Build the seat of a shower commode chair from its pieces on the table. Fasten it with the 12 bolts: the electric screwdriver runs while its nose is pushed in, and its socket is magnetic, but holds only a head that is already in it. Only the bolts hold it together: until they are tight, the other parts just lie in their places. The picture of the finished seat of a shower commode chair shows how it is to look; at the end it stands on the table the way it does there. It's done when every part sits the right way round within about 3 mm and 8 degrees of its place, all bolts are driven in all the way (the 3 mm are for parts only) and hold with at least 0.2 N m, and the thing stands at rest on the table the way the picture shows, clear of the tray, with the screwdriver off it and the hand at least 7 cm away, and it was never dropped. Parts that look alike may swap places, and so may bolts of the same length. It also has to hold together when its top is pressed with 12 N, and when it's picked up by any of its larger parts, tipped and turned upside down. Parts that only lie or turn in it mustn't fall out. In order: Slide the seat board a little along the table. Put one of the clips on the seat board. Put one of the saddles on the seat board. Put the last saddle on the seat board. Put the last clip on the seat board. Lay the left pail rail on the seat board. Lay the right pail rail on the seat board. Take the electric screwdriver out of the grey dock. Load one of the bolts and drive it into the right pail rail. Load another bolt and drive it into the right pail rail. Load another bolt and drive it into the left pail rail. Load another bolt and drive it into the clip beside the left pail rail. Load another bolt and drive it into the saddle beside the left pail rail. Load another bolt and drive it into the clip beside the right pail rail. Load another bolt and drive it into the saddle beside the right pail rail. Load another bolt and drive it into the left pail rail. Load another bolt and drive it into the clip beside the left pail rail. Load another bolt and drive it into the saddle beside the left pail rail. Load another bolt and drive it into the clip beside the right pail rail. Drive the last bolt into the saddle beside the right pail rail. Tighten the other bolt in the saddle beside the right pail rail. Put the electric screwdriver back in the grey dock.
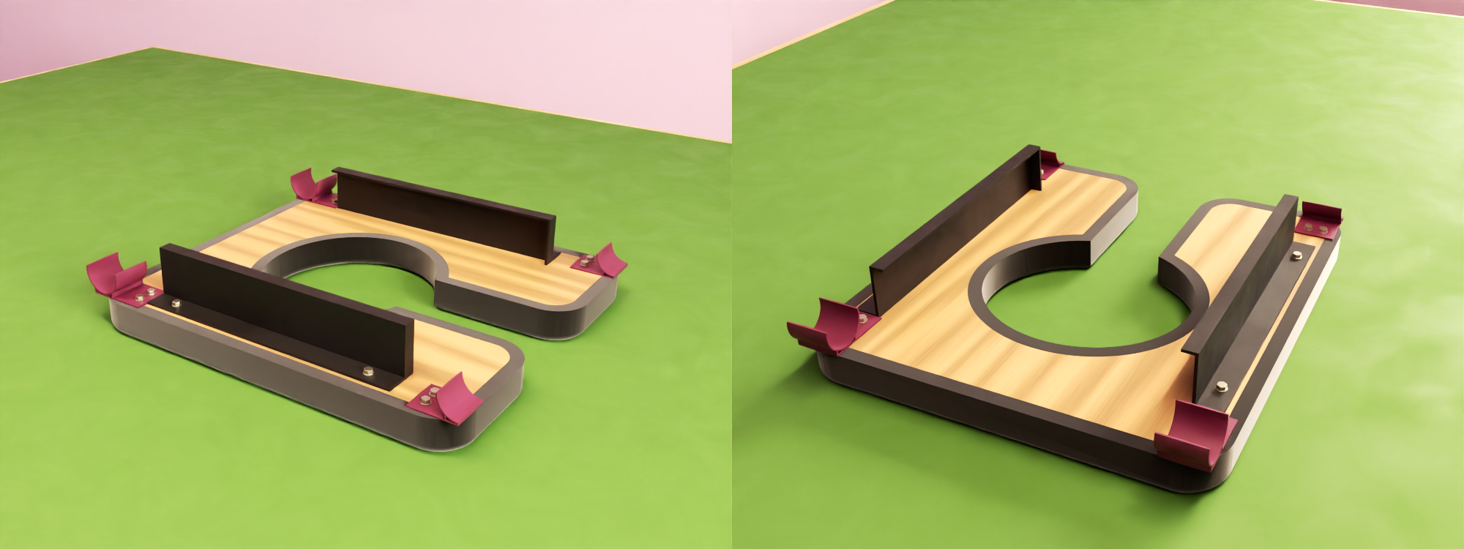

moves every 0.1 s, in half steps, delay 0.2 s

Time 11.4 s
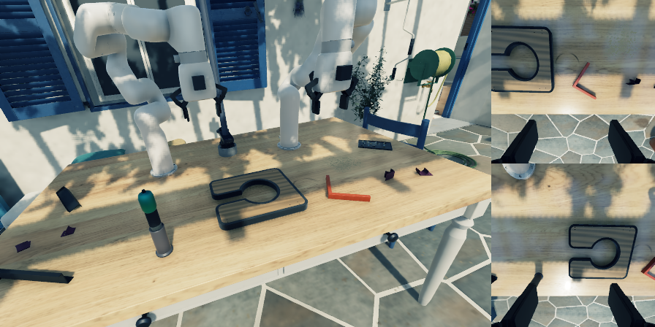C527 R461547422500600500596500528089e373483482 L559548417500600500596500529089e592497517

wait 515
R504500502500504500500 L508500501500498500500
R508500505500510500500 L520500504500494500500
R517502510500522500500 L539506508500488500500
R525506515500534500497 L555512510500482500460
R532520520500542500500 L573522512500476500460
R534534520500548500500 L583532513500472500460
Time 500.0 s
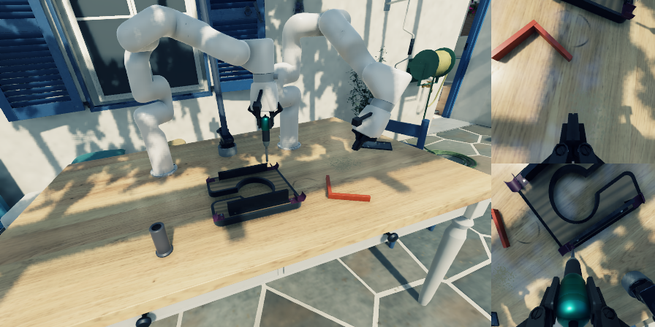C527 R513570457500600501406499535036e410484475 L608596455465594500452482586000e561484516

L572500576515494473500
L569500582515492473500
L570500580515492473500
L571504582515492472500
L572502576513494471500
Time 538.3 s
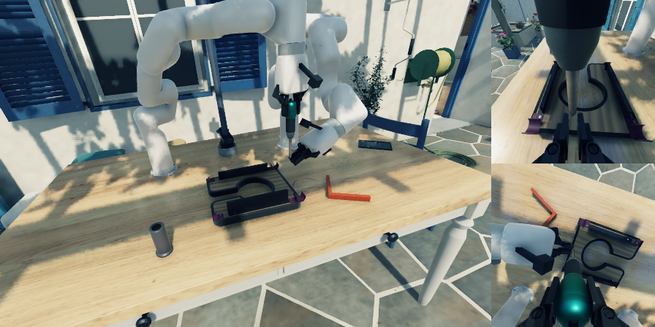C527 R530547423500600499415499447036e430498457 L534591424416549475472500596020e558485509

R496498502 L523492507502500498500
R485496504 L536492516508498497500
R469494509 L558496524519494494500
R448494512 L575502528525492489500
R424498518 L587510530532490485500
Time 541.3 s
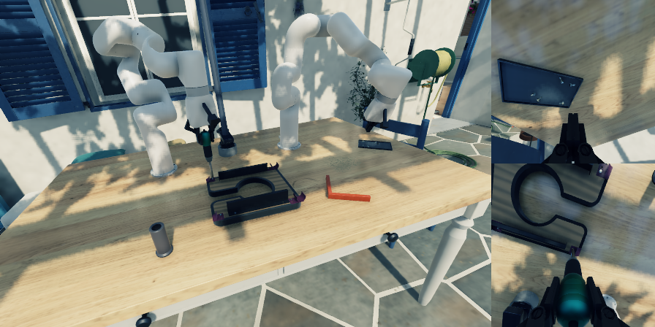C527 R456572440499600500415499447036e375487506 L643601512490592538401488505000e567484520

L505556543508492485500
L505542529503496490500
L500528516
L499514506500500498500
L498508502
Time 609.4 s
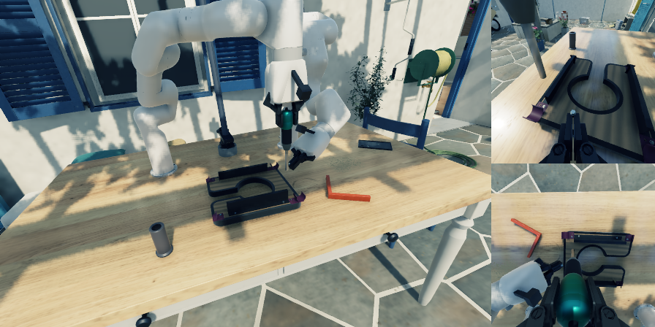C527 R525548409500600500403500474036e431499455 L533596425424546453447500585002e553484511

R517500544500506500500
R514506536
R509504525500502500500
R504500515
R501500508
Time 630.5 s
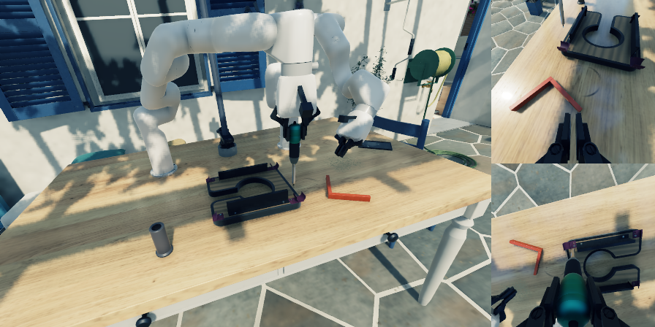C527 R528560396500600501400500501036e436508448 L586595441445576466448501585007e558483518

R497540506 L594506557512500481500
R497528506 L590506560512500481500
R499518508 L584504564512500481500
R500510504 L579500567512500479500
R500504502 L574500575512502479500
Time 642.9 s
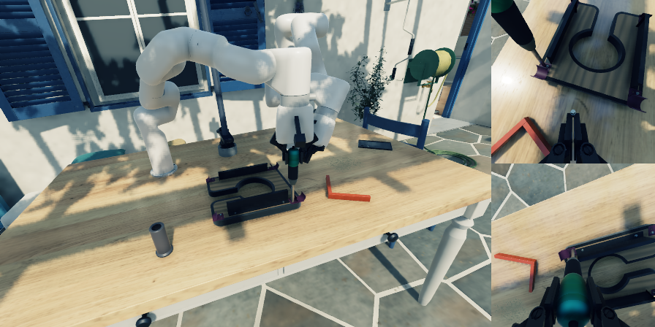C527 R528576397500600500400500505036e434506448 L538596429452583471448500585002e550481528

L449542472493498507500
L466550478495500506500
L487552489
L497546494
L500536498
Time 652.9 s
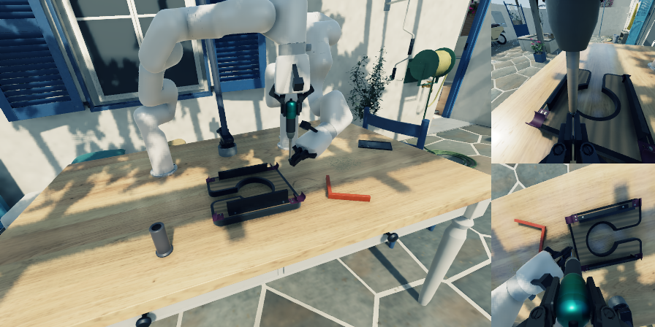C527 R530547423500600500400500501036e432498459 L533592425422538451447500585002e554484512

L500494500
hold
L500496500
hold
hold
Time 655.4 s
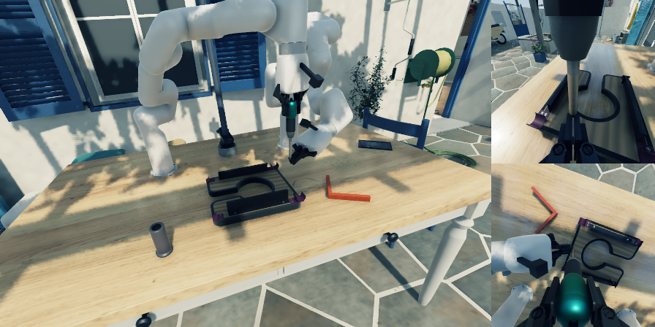C527 R531547423499600500419499442036e432499457 L533591425422538451447500585002e554483513

hold
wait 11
R500500500500484500500
R500498500500460500500
R500498500500448500500
R500500502500444500500
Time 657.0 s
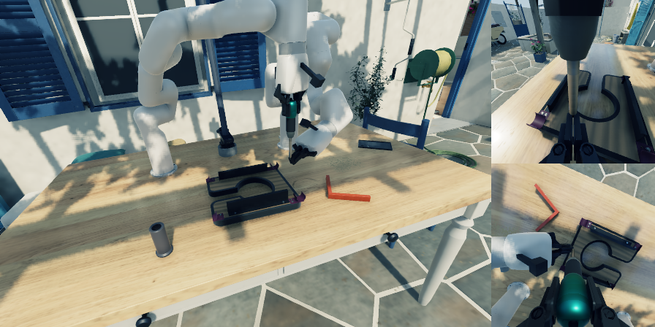C527 R531547423499600500427499431036e431499457 L533591425422538451447500585002e554483513

R500500500500444500500
R500500500500446500500
R500500500500460500500
hold
hold
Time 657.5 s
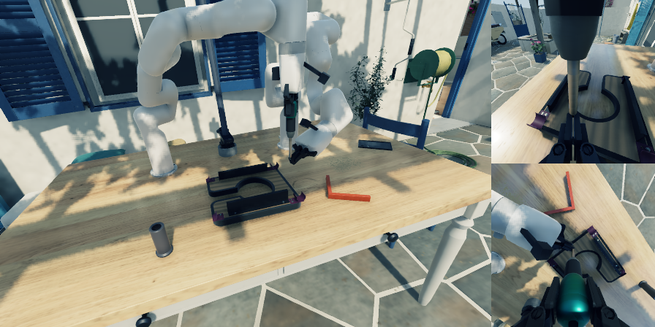C527 R531547423500600499465499406036e431499456 L534591425422538451447500585002e554483513

hold
hold
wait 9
R500500500500496500500
R500500500500478500500
R500500500500458500500
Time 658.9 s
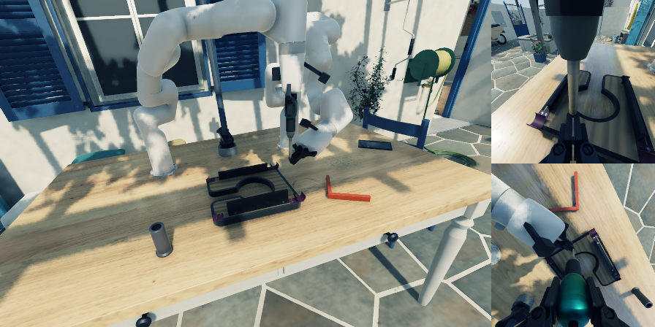C527 R531547423500600499471499404036e431499456 L534591425422538451447500585002e554483513

R500500500500448500500
R500500500500444500500
R500500500500444500500
R500500500500448500500
R498498500500466500500
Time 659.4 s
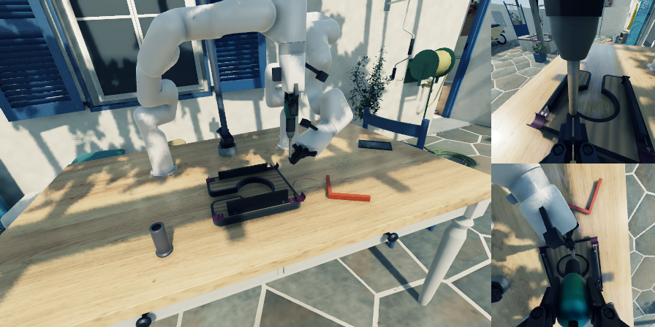C527 R531547423500600499516499401036e430499455 L534591425422538451447500585002e554483513

hold
hold
R500498500
hold
hold
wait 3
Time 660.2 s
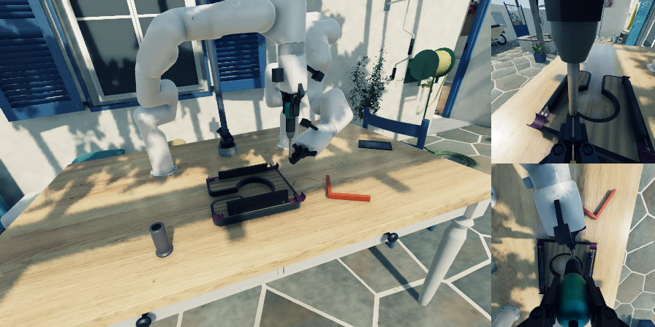C527 R530547423500600499530499405036e430499455 L534591425421538451447500585002e554483513

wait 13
L500502500500500500514
hold
hold
L504498502
L509496505502500500491
R498498498 L521494510504498502500
R491498493500502500500 L533494514512494503500
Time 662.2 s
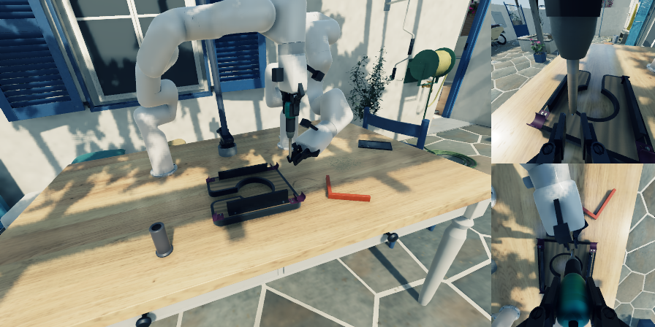C527 R530547423500600499530499405036e430499455 L534591426422538451447499585020e554483514

R474496483500504500500 L546496517521490506500
R457496473500508500500 L558500519533486512500
R440498459500510500500 L566506519543480515500
R427502450500512500500 L575510516551474516500
R420504441502514500500 L577514517553474516500
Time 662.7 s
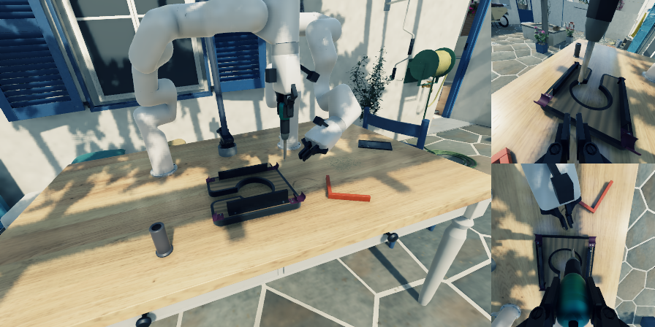C527 R522547418500600499525499403036e423494455 L548591430424544452439475575008e555483517

R416508440502516500500 L583514517555470516492
R416510440500516500500 L584514519553468516500
R418510441500514500500 L586512520551468516500
R416508438500514502500 L589512528551466516500
R414514438502516502500 L591508532551466514500
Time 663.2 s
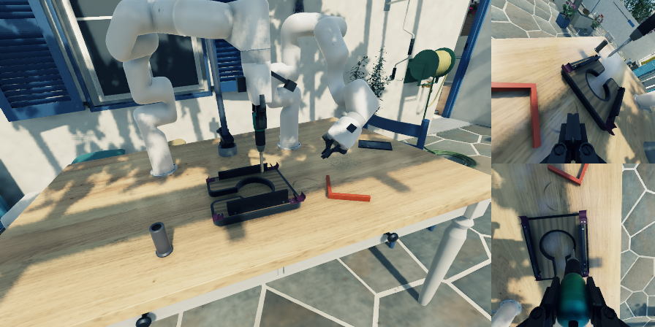C527 R500549402501600499512499401036e410488460 L570594435429555455430437534000e559484513

R418514441500514500500 L592506540549466513500
R420518441500514500500 L592502544547464513500
R427524448500514500500 L591502552547462511500e511506487
R437532455500512502500 L588500556547460511500
R449544468500508500500 L586502562545458511500
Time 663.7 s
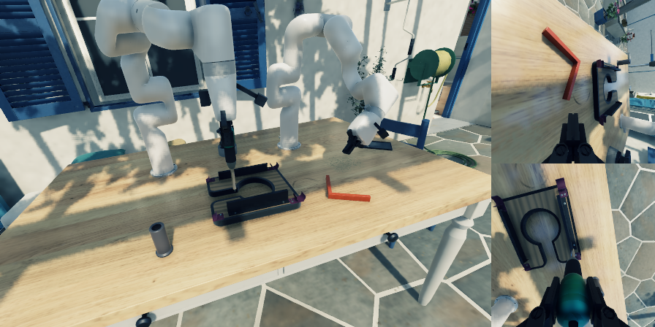C527 R478555386500600500499500400036e404485462 L594596447436566460437426479000e563485511

R468550484500504500500 L577504565543460511500
R480552498 L579504571543458511500
R491544505 L574500573541458509500
R495534506 L566502576539456508500
R497522506500502500500 L562500575539456508500
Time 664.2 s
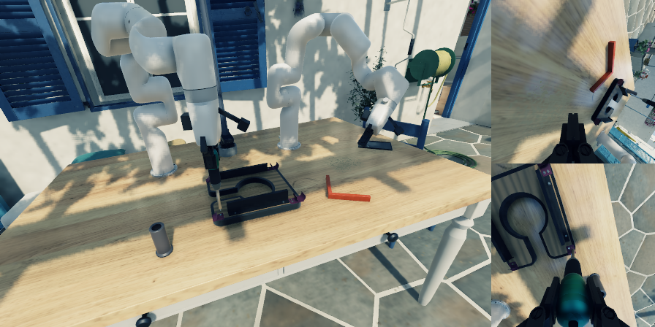C527 R470569382500600500494500400036e402485462 L618596467445576465466442426000e568487509

R499514506 L555500581539454508500
R500508504 L550500578538452506500
L545506583538450506500
R500498500 L539514581538450506500
L534526578536450504500
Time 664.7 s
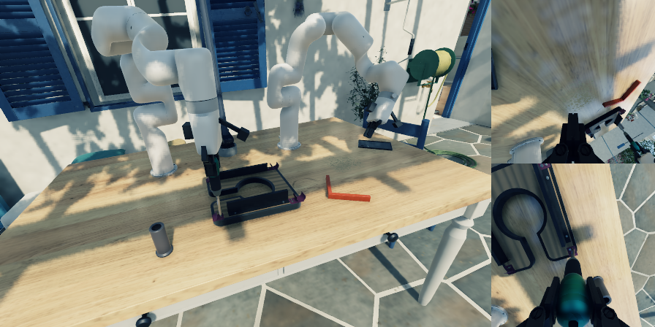C527 R470572383500600500494500400036e402485462 L632597489454584471510472404000e570487509

L528540574532450504500
L519554564528454503500e522520466
L509556545522464502500
L501550528516476500500
L498538516510486499500
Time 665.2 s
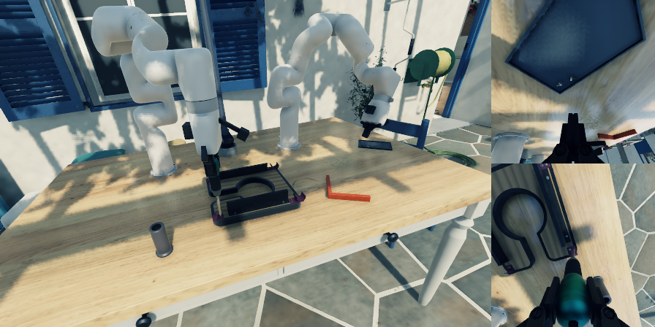C527 R470572383500600500494500400036e402485462 L637608505461589476546496411000e576492503

L494528503
L494516499502498500500
hold
hold
L500500498
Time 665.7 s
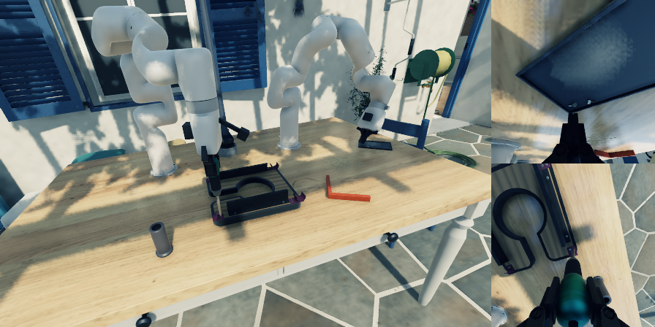C527 R470572383500600500494500400036e402485462 L636614507462590477552501415000e578494500

hold
hold
hold
hold
hold
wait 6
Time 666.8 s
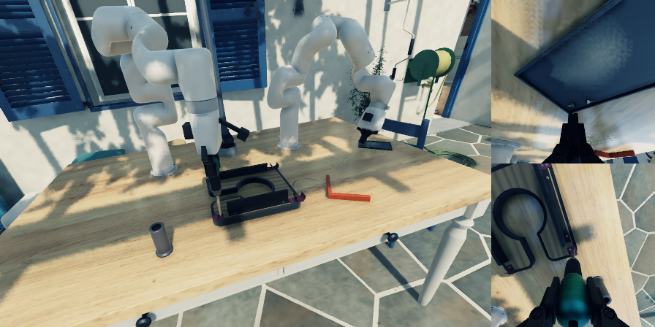C527 R470572383500600500494500400036e402485462 L636614507462590477552500415000e578494500

hold
L500502500
L498506500
L496508498
L496510498
L498510498
L498508500
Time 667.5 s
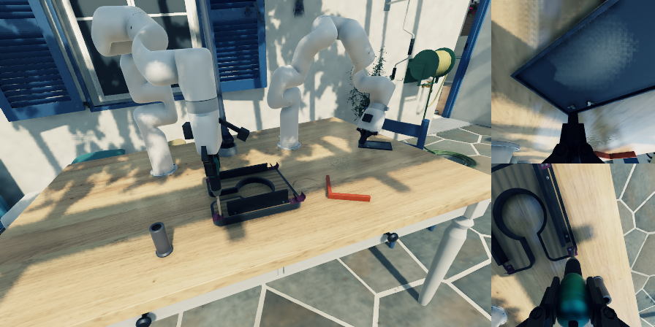C527 R470572383500600500494500400036e402485462 L636616506462590477552500415000e578494499

L502504502
L506502505
L508502505
L509500505
L509500505
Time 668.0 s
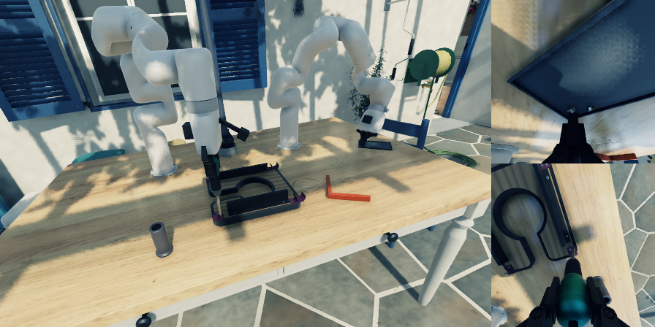C527 R470572383500600500494500400036e402485462 L637617507462590477552500415000e579495499

L511498507
L507500507
L508500505
L508498503
L508494505500500498514
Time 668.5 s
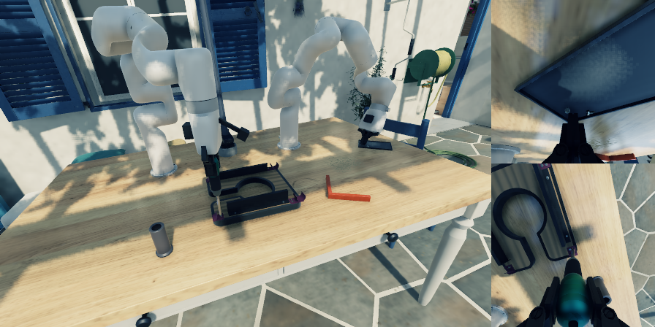C527 R470572383500600500494500400036e402485462 L639617508462590477552500415000e581496498

L506484505500500500509
L506474505
L506468503
L506468503
L506476503
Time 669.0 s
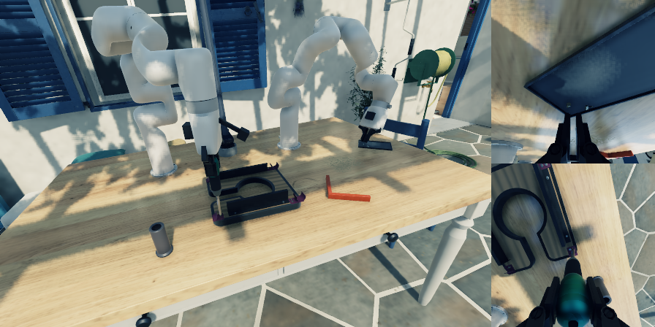C527 R470572383500600500494500400036e402485462 L641612510462590477552500415008e580494500

L504484500
L502492500500500500500
hold
hold
hold
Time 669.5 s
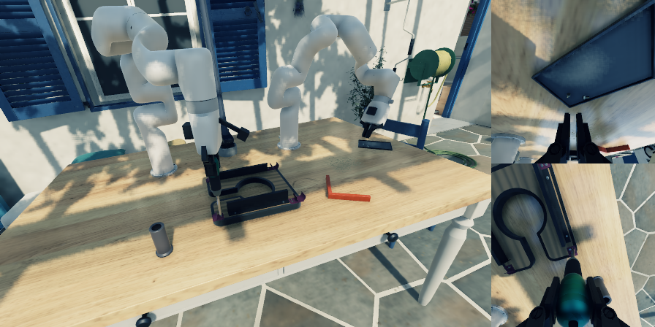C527 R470572383500600500494500400036e402485462 L642608510463590477552500415008e578493502

hold
hold
hold
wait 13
L498500502500504498500
L498502502500508496500
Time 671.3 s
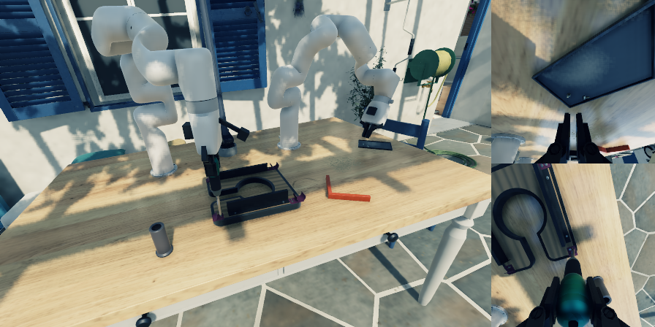C527 R470572383500600500494500400036e402485462 L642608510463590477552500415008e578493502

L498504504503516494500
L498506504503524492500
L495510506503528490500
L491516505505528491500
L490520503505522492500
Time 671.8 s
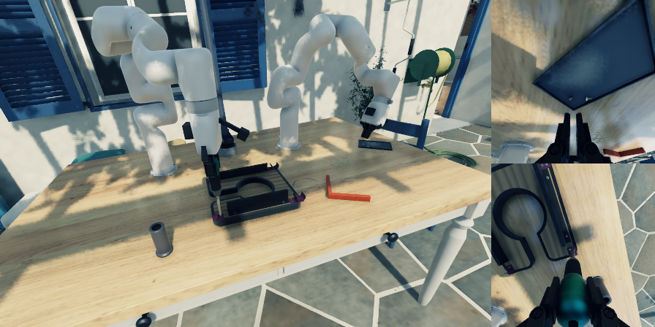C527 R470572383500600500494500400036e402485462 L641610511466593486535499406008e576492502

L492522501502514496500
L492520501
L494514497
L498508500
hold
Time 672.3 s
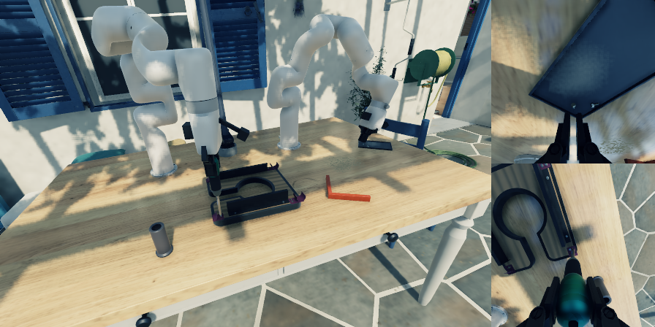C527 R470572383500600500494500400036e402485462 L639614511467594491527500404008e576492501

hold
L500500500500500498500
hold
hold
hold
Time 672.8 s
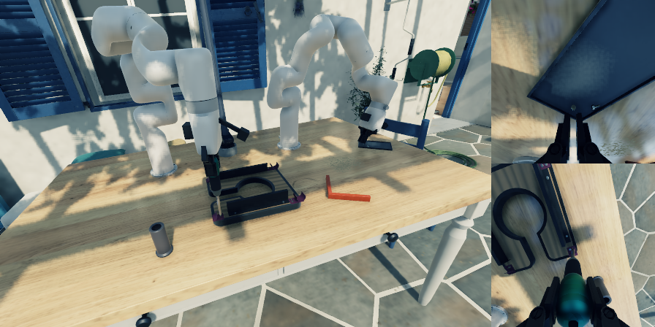C527 R470572383500600500494500400036e402485462 L639615511467594491527500404008e576492501

hold
hold
hold
hold
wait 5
R500500500 L498502500
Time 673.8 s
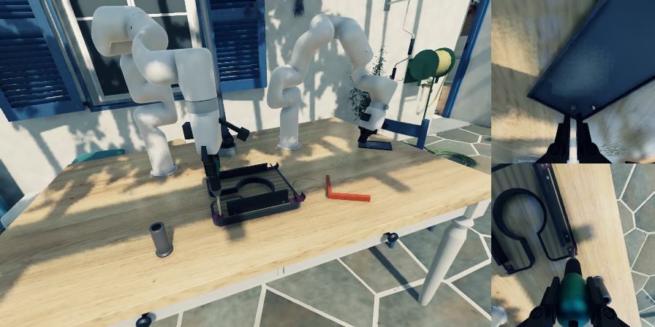C527 R470572383500600500494500400036e402485462 L639615511467594491527500404008e575492501

R500504500 L496506498500498500500
R500506500 L496510498
R500504500 L498510498
R500502500 L498508500
R500502500 L498504500
